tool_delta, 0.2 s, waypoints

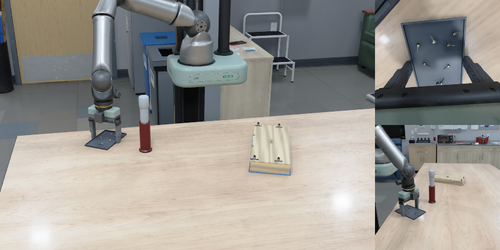R -307 759 1658, 0 100 0, 93 0 -37, 96. Base. Camera 771, 0 39 92, 100 0 0

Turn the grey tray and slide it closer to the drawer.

R503500500500501500490
